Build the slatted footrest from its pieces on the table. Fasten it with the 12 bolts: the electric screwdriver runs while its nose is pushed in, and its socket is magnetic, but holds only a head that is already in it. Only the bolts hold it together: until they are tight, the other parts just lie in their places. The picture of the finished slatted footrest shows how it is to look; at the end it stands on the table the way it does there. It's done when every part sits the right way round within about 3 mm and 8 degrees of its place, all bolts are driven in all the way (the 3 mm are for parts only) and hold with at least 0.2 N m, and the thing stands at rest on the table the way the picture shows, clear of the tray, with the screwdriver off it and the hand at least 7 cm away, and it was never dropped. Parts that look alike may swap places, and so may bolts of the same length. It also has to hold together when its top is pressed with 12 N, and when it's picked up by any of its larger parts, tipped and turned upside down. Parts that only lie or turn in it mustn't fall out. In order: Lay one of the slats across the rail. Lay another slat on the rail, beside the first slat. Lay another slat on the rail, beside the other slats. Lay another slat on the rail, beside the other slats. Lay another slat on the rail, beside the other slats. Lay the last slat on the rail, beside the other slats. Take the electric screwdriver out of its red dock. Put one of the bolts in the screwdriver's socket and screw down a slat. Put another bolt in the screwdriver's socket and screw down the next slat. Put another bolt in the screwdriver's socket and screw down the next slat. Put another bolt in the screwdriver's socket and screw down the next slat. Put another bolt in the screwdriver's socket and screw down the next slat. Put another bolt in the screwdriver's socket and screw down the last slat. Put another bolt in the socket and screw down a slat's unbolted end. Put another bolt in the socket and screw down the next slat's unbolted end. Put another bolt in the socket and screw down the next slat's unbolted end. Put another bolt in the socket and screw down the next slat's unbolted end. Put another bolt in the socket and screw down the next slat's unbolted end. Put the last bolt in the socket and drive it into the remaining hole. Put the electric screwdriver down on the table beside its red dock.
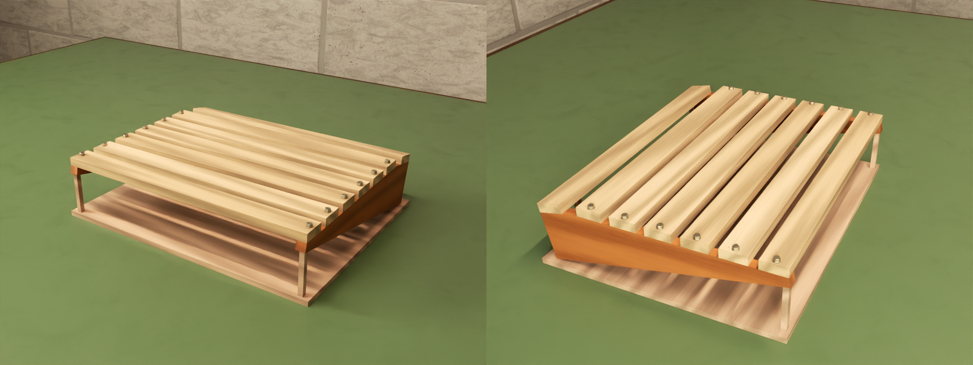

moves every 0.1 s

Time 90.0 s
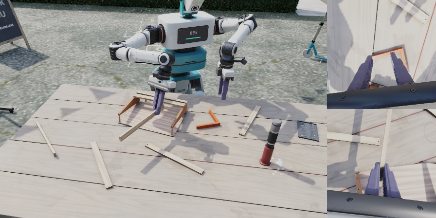C534 R488688513481594472421502561009e440633575 L577687550497600500510500400044e615609613

R473500509500505501500 L479500493500505500500 B510499434
R478500508500504501500 L482500495499504499500 B511499428
R484500508500503500500 L486500498499503500500 B511500426
R490499506500502500500 L491500499499502500500 B511500426
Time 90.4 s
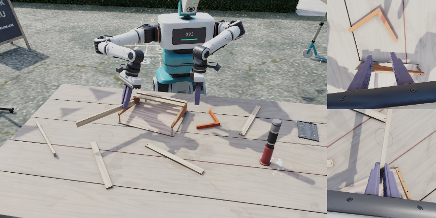C534 R447688527473594478440502580009e417633599 L542687538498600500482500402044e594611591

R496500503 B511499428
R501500500 L501500500 B510499433
R506500495500499500500 L506500499500499500500 B509499440
R511499490500498501500 L512499499500497501500 B507500450
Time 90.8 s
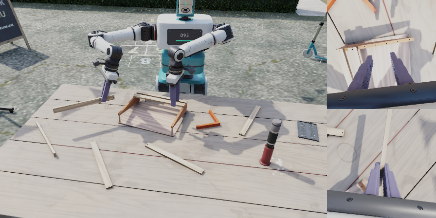C534 R419688543470594484458502591009e405633620 L516687535498600500462500407044e577611577

R515499486500497501500 L517500498500496501500 B506500462
R519500482500495501500 L521500497500496500500 B504500474
R522500479500494500500 L523500495500495500500 B502500487
R523500478500494500500 L524500495500494500500
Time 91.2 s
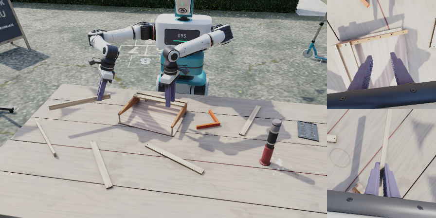C534 R416688544469594485460501592009e406633621 L513687534498600500461499408044e577609570

R521499480500495500500 L523500497500495500500
R514499487499497500500 L515500498500497500500
R506500494 L507500499
R502500498
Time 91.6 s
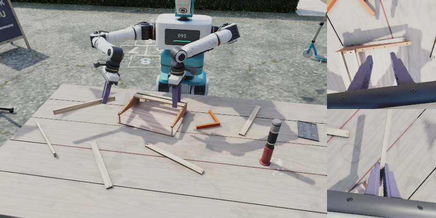C534 R423688538470594483455501589009e409633615 L520687533497600500465499406044e583608569

L501499500
hold
hold
hold
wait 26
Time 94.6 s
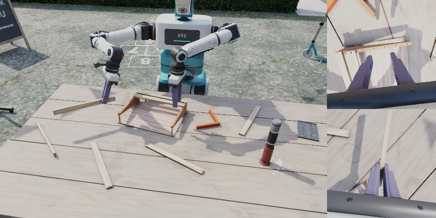C534 R423688538470594483455502589009e409633615 L520687533498600500465499406044e584608569

B506500500
B520500499
B534500499
R499502498 L499502497 B539500499
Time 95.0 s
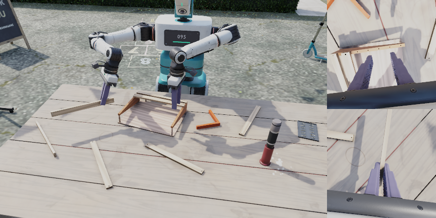C534 R422688531470594483455502590009e408633608 L518686525498600500465499406044e582608562

R499501500 B532500499
B517500499
hold
R501498501 L501499502
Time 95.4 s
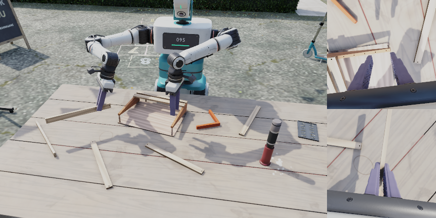C534 R420688522470594484456501590009e407633599 L517687516498600500465499406044e580608553

hold
hold
hold
hold
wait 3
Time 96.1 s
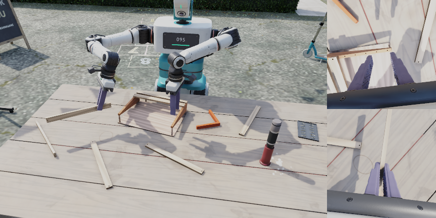C534 R420688522470594483456502590009e407633600 L517687517498600500465499406044e581608553

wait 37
R501499500500501500500 L500499500500500500504
R504497500500505498500 L500496503502498502500
R509493500499511496500 L499490506504496504500
R515488501499519493500 L498481512508492507500
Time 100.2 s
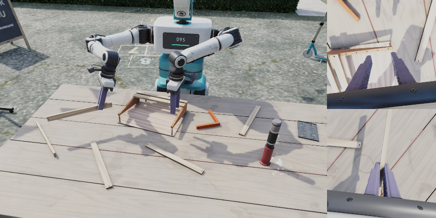C534 R422687522472595485463503593009e408633598 L517685518495600503468501405048e582607553

R519484501499525490500 L497472517513488510500
R522482500499528489500 L497467520516485513500
R523482500498529489500 L497465522518484514500
R523482500498529489500e507488493 L497466523519483515500
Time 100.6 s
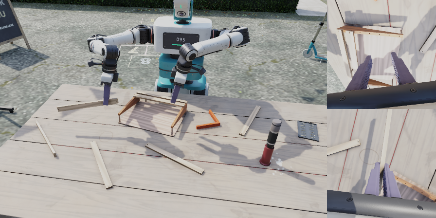C534 R431680523483598493505508600009e412631593 L515671526474594521487518403048e593606553

R522483499498529489500 L496470523519483515500
R523482498499529488500 L496476522518483515500
R524481498499529488500 L496482521518483516500
R524481498498529489500 L496489521519483516500
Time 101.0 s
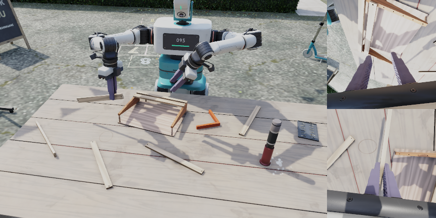C534 R441672523499600496548504587009e414627591 L514660536447578534504542410048e609611555

R524482498498529489500 L496495520519483516500e541520507
R523482497499529489500 L496500520519483515500
R522482497499529488500 L498503518518484514500
R523482497499529488500 L499503511511490509500
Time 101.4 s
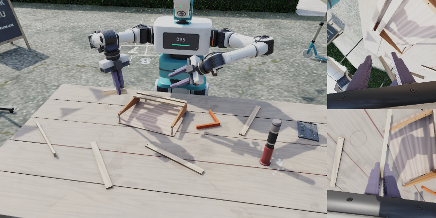C534 R452664523513599492581494558009e414626591 L512660544423553535513567427048e626621559

R522480497498530489500
R522481496498530489500
R522481496499529488500
R522481496499529488500
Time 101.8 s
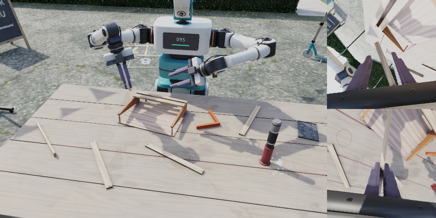C534 R462656522524595481596480518009e413625593 L512660545420550534513570430048e628622559

R521481496499529488500 L499501501501500501500
R520481496499529488500 L492506507503497503500
R520481496499528489500 L485510512505494505500
R516485497499522492500 L485509511505496504500
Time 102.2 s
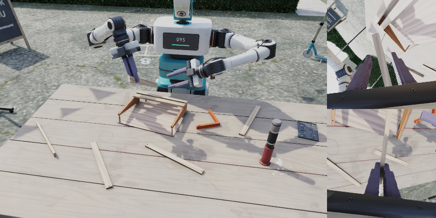C534 R471649520529591469592465482009e412623594 L510662547418546533513572432048e629625559

R511490498499514494500 L489506506
R505496499500507496500 L494503502500500500500
R501499500 L498501501
hold
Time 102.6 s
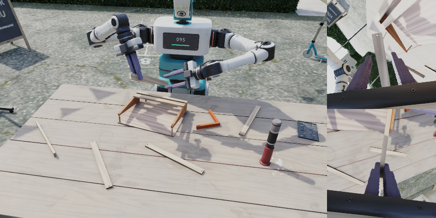C534 R475645520529588463584458465009e412623594 L506664550416543533513575435048e628626559

hold
hold
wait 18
L498501501
L495502502501499500500
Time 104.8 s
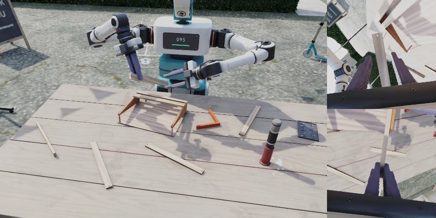C534 R475645520529588463584458466009e412623594 L505664550416543533513575435048e628626558

L492503504502499500500e494495497
L490504505
L490504504e492494497
Re500498501 L492505503
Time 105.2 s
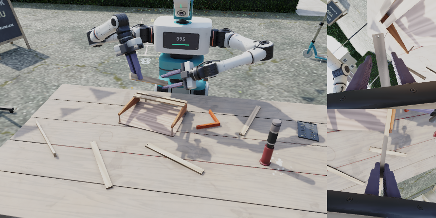C534 R475646520529588463584458466009e412623594 L501666552416543533514576436048e625625557

L496502501500500499500
hold
L500500500
L500500500500500500467
hold
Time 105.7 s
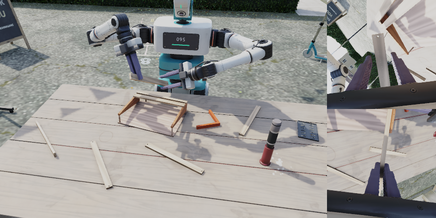C534 R475645520529588463584458466009e412622594 L500666552416543533514576436048e623624557

hold
hold
hold
hold
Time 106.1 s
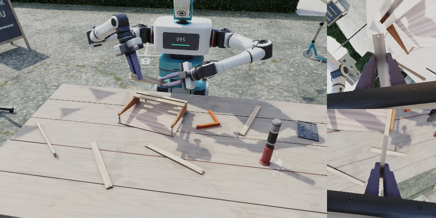C534 R475645520529588463584458466009e412622594 L500666552416543533514576436026e623624557

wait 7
R500500500500500500518
hold
hold
hold
hold
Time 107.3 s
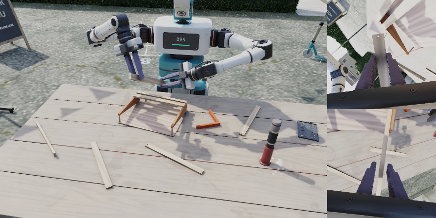C534 R475645520529588463584458466027e412622594 L500666552416543533514576436026e623624557

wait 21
R499497501 L500502499
R497492504 L502507497
R493484507 L505513496498502499500
R488475511 L507518496494505496500
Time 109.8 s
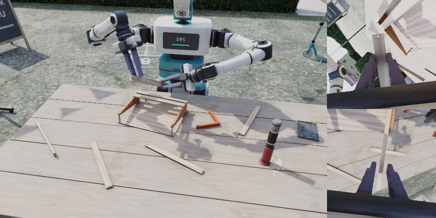C534 R474643521529588463584458466027e411620595 L501668551416544533514576436026e623625556

R479473512 L508519498489511491500
R470478510 L508518501483515487500
R470486507 L508516502480518485500
R479492504 L509516502480518484500
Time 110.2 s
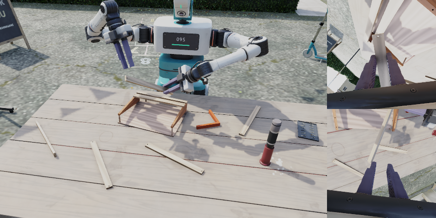C534 R462632526530588463584458466027e408618600 L505677551434565537510556418026e615617554

R488496502 L510515501480518484500
L510515500480519485500
L510515500480519485500
L509514499480518484500
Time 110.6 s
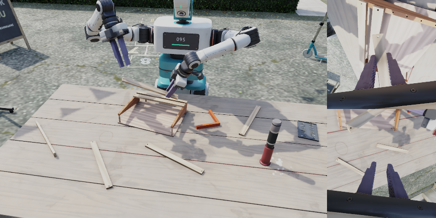C534 R459631526529588463584458466027e408617601 L509684551461588529494529404026e602606554

R500500500 L509513499480518484500
L509512498480519485500
L508515498482517487500
L506522498486513490500
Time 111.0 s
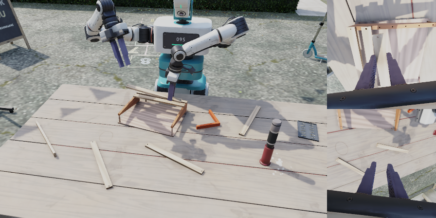C534 R459631526529588463584458466027e408617601 L512689550486598511474507404026e587596558

L503523499492508493500
L501518500497503497500
L500511500499501500500
hold
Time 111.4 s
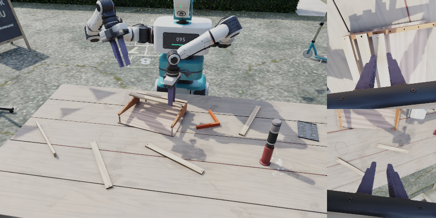C534 R459631526529588463584458466027e408617601 L514698550495600501464499407026e581597558

hold
hold
hold
L500500500
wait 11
L502501500500499499500
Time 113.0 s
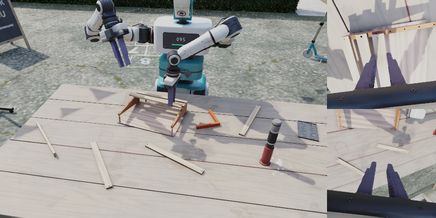C534 R459631526529588463584458466027e408617601 L514698550495600501464499407026e581597558

L505503501
L505504501499499498500
L504504500
L502504500
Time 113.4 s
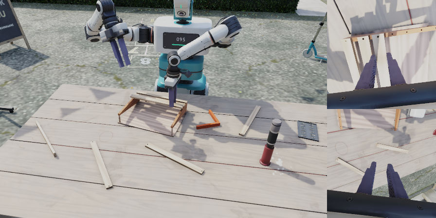C534 R459631526529588463584458466027e408617601 L515699550497600500466499406026e580596558

L501504500
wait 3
L500500500
hold
hold
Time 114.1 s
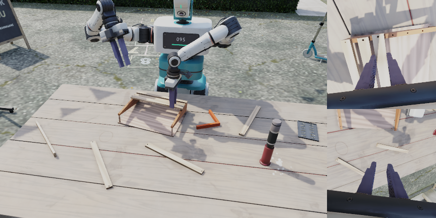C534 R459631526529588463584458466027e408617601 L516700550497600500466499406026e580597558

L500500500500499500515
L500500500500499500510
L500500500500500500500
hold
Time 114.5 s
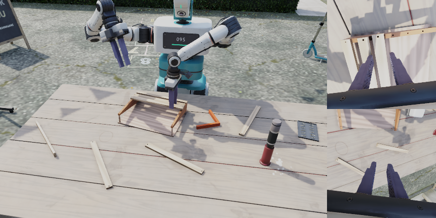C534 R459631526529588463584458466027e408617601 L516700550498600500466499406041e580597558

L501499500
L503496499500500500506
L508493497
L519495493
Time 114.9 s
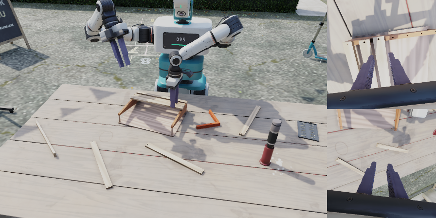C534 R459631526529588463584458466027e408617601 L518698549497600500466499406036e582596558

L528498489
L532500487
L530500488
L522501492
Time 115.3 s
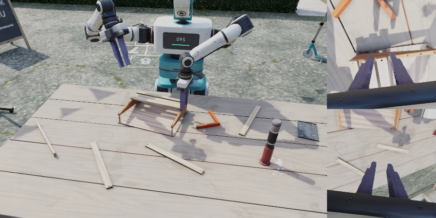C534 R459631526529588463584458466027e408617601 L531698544497600500466499406042e594595558

L514502495
L507506498500500500500
L502510499500500500465
L500513500
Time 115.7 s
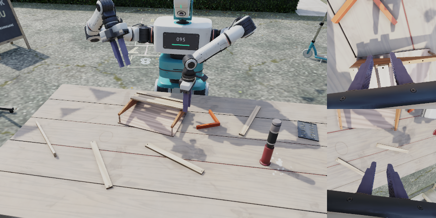C534 R459631526529588463584458466027e408617601 L534702543497600500466499406042e597596558

L499513500
L498508501
L497503501
L496500501
